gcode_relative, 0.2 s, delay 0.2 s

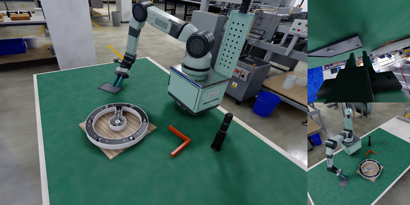R 337 -374 44, 66 42 -62, -45 89 12, 25. Camera 659 572 616, -45 -68 -58, -85 52 6

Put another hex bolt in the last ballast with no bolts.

G91 G1 X0.2 Y1.1 Z-1.0 A0.0 B0.0 C0.0 S10.0
